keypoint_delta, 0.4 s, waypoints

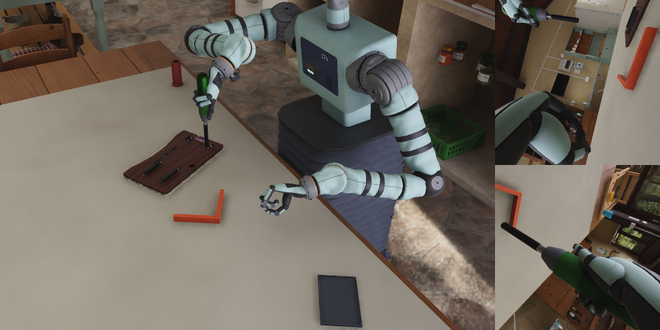R -156 684 1209, -88 46 -6, 16 17 -97, 0, tips 57 79 66, 17 28 69, 4 21 56. L 53 915 1026, -56 68 -48, 81 58 -13, 0, tips 15 -33 91, 16 -44 92, 6 -36 59. Base. Camera 1003, 0 59 80, 100 0 0

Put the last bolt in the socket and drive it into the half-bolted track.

R504500493500500500500500500t497500502i500499495m500504494 L482506536486481487488482493t500499499i500502499m500500500 B500500500
